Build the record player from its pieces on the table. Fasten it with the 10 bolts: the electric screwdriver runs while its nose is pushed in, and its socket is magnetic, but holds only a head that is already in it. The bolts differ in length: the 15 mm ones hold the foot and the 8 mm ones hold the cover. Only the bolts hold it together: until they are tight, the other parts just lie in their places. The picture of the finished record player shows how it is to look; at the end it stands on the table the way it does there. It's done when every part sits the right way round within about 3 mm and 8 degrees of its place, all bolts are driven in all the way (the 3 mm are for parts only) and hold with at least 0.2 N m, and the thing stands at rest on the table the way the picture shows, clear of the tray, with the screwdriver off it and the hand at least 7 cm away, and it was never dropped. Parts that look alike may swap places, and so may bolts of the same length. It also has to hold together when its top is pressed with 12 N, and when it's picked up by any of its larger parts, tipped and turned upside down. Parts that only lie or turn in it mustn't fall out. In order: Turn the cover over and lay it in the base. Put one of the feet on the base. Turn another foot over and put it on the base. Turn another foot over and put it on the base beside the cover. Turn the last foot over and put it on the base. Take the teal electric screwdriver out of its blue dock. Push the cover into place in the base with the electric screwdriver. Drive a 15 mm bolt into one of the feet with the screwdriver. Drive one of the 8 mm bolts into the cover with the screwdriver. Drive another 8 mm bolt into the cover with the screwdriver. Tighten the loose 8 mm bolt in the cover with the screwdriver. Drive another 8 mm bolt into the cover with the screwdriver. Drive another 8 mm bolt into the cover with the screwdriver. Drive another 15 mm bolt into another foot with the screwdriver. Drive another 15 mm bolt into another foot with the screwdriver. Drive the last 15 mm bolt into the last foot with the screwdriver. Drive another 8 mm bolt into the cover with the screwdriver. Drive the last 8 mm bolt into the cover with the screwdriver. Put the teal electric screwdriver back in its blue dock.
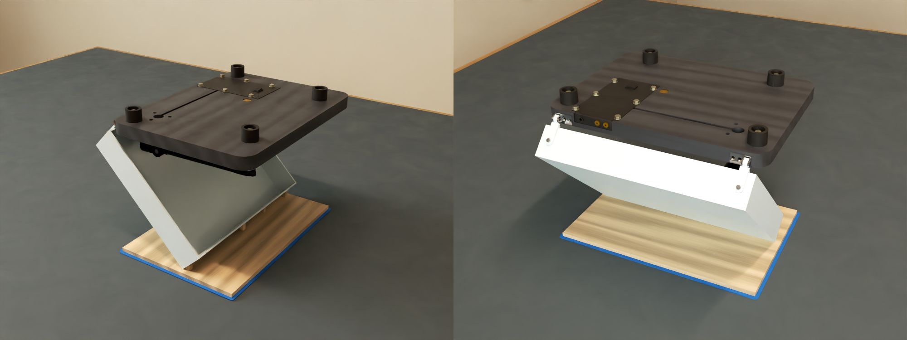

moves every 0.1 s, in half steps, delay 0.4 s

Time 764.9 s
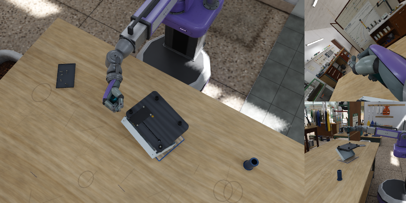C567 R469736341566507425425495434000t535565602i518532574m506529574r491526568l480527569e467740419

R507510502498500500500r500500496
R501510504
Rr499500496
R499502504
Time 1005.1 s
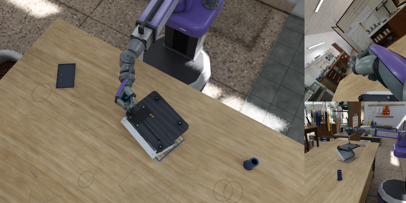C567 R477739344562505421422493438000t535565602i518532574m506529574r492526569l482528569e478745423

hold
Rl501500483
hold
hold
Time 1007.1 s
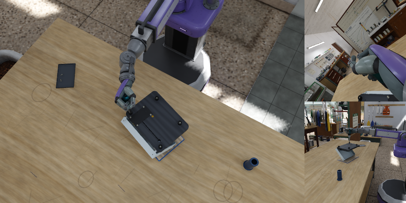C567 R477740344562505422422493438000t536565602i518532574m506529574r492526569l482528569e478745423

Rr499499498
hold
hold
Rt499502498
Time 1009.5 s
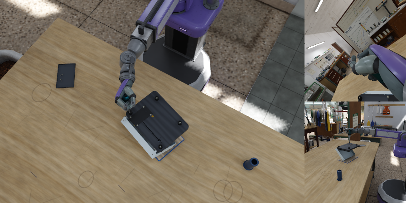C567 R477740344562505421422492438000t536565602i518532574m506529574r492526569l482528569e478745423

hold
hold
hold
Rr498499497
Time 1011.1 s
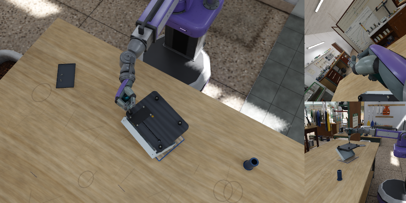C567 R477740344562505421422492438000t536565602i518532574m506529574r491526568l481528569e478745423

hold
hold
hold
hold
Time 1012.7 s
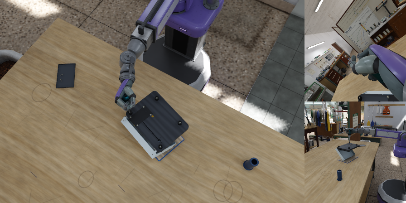C567 R477740344562505421422492438000t536565602i518532574m506529574r492526568l482528569e478745423

hold
hold
hold
Rt499501500
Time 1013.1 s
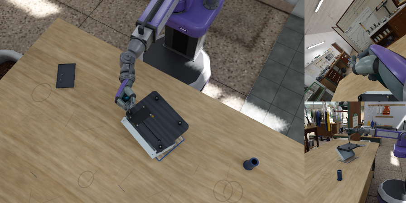C567 R477740344562505421422492438000t535566601i518532574m506529574r492526568l482528569e478745423

Rl502500483
hold
hold
hold
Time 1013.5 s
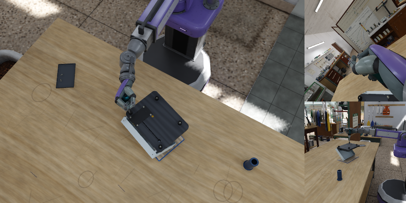C567 R477740344562505421422492438000t535566601i518532574m506529574r492526568l482528569e478745423

Rl501500483
hold
hold
Rr499499497
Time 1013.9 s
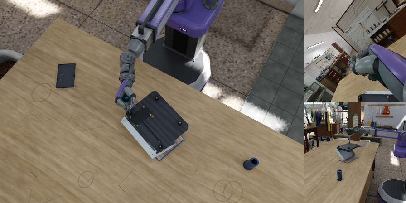C567 R477740344562505421422492438000t535565601i518532574m506529574r492526568l482528569e478745423

hold
Rl501499483
hold
hold
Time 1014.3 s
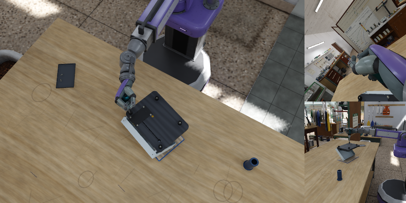C567 R477740344562505421422492438000t535565601i518532574m506529574r492526568l482528569e478745423

R498502500
R500498500t499502500
R500490500
R497484503
R490480509500498498500
R478478518500496500500r499500496
R462484530502494501500t499502498
R449492542503492503500r500500496
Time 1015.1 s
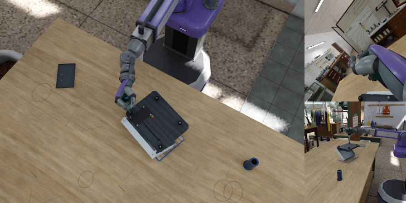C567 R477739343562505421422493438000t536565602i518532574m506529574r491526568l481528569e478745423

R433504554505490505500
R425516561505486505500
R418526567505484503500t499502499
R416530567505484503500r500501496
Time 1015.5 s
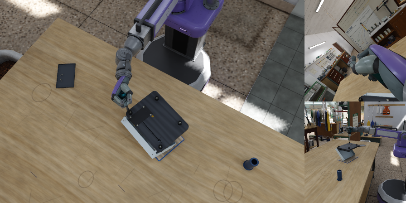C567 R473736346564504423423493436000t536565602i518532574m506529574r491526568l481527569e474742425

R415532569502482501500l502500484
R418532568502482501500
R415532571500482500500
R417534571500482500500
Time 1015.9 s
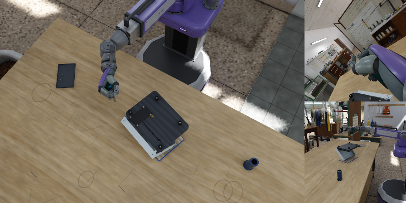C567 R459739358570508429429493430000t536565601i518532574m506529574r491526568l481527569e459743433

R419534570500482500500r500500496
R418536568500482500500t498501500
R416536567500482498500
R414538568500482498500
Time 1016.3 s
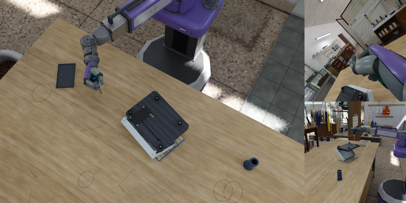C567 R443746372577508437437494422000t536565601i518532574m506529574r491526568l481527569e440748442

R416538567500482500500t499501500
R418536567500482500500
R418534567500482500500t498501499
R417532569500482500500
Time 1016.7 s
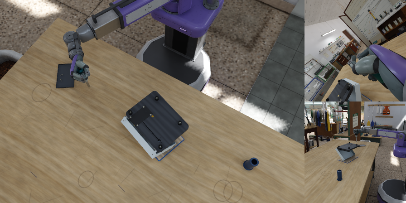C567 R427753386584506446447494416000t535565602i518532574m506529574r492526568l481527569e420755450

R417532571500482500500l501500484
R419532570500482500500
R422534566500484500500t499501500
R427536560498484500500
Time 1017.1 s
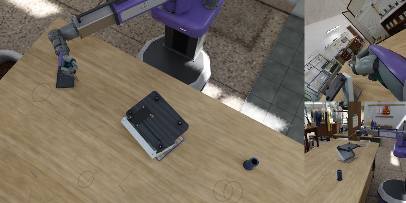C567 R411761400590504456456494410000t535565602i518532574m506529574r492526568l481527569e400762458

R439536551498486500500
R454534539499490502500l502500484
R472528526500492502500
R484524517
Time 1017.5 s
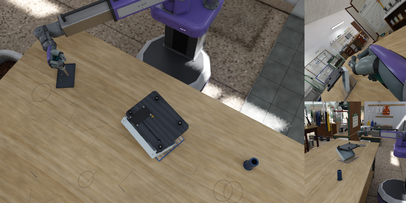C567 R394768414594503466467494406000t535565602i518532574m506529574r492526568l481527569e380769466

R492516508
R499508502
R502502500
hold
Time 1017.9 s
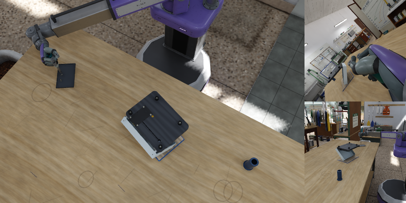C567 R384775422596502473473492404000t535565602i518532574m506529574r492526568l481527569e367776470

Rr501500495
R502496501
hold
hold
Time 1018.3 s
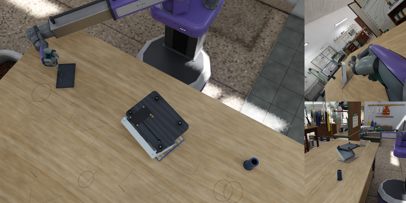C567 R383778423597502474474493404000t535565602i518532574m506529574r492526568l481527569e366778470

hold
Rr500500496
hold
hold
Rr499499495
Rt498502499
hold
hold
Rr500500496
hold
hold
Rt498502499
hold
Rt498503498
Rr500501496l501500485
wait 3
Rt498502499l502500485
Rr500500495
hold
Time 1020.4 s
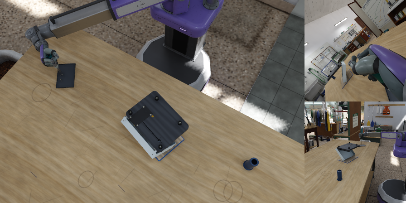C567 R383778423597502474474493404000t534565601i518532574m506529574r492526569l481527569e366778470

R502498501
R505506503499500502500
R505512503497500505500
R505514503
R503510503499500502500
R502506501t498502500
R502504500
R504502499500506502500
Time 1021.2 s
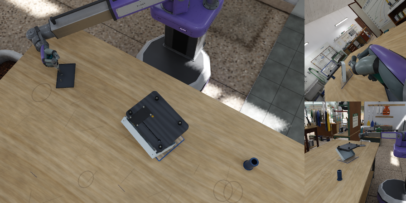C567 R384779424597503474474491404000t534565601i518532574m506529574r492526568l481528569e366780471

R504502501500514500500t499502499
R504500501500524500500t499501499
R504500499500532500500
R506500499500538500500t499501499
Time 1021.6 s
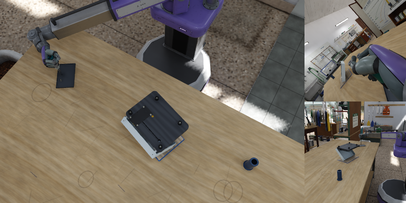C567 R384781424596503474474490404000t534565602i518532574m506529574r492526568l481528569e366781471

R504500501500538498500
R502500501500538498500
R502500501501538498500
R502500501501538498500t499502499
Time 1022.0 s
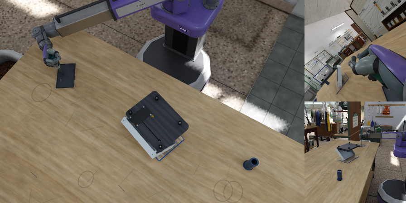C567 R384781423592504461461490408000t535565602i518532574m506529574r492526568l481528569e373781475

R500500502500538498500
R499500502500538498500
R499500504500540498500t498502499
R500500506500538498500
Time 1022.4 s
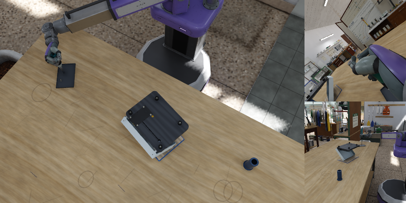C567 R384781422579504439439490421000t535565602i518532574m506529574r492526568l481528569e385781481

R500500506500538498500
R500500506500538498500
R498500507501538498500
R498500509501538498500
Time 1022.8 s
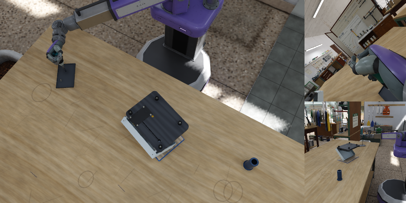C567 R383781422561504421421490439000t535565602i518532574m506529574r492526568l481528569e398781485

R496500509500540498500
R497498511500540500500
R497498511500538500500
R497500513500538498500t498503498
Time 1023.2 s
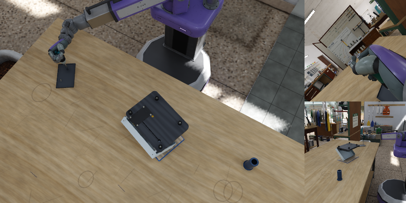C567 R381781423539504408409490460000t535565602i518532574m506529574r492526568l481528569e410780486

R497500513500538498500r499499495l501500485
R499500511500530500500
R498500509500524500500t498502499
R499498504
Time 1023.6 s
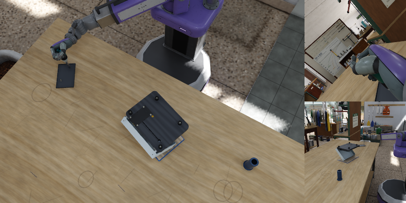C567 R380781424515504401402490485000t535565602i518532574m506529574r492526568l481528569e422780486

R500494502r500500495
R500492502
R500490502
R500492502l501500484
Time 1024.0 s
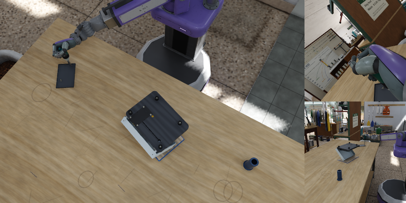C567 R378781426494503400401490505000t534566601i518532574m506529574r491526568l481528569e431780484

R502492501502498500500
R506492500502492500500
R508490500502484500500
R512492499500474500500r500501496l502500484
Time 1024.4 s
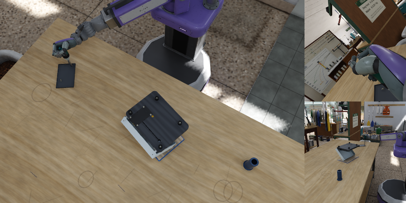C567 R378780427492503400401490508000t534566601i518532574m506529574r492526568l481527569e432779483

R515494500500466500500t498502500
R517496502500462500500
R517496502502460500500t499501500
R517498504502460501500
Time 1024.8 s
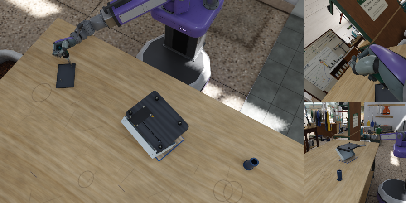C567 R379779427497503400400490503000t534566601i518532574m506529574r491526568l481527569e431778485

R518500506502460501500t500500499
R518498506502460501500
R516498506502460500500
R514496507500460500500t499501500
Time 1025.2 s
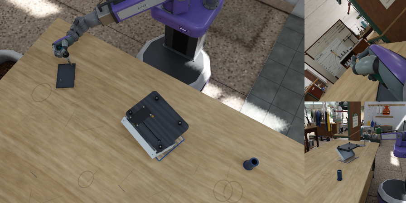C567 R383778426521503402403491479000t534565602i518532574m506529574r492526568l481528569e423778488

R515496509500460502500
R515496509500460502500
R513498511500460502500
R513498511500460502500
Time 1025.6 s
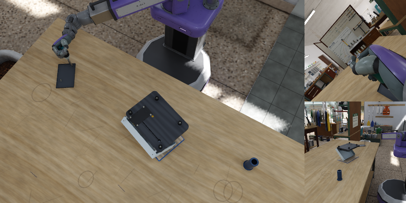C567 R387779428546503411412491454000t535565602i518532574m506529574r492526568l481527569e413778491

R514498513502458501500r500500495
R512498514502460501500
R510498514500460502500
R510496514500462502500
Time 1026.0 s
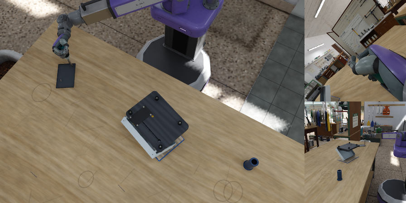C567 R391779430568503426427490432000t535564602i518532574m506529574r492526568l481527569e401778491

R509496512500464502500
R506496509500472502500
R503498505500480502500
hold
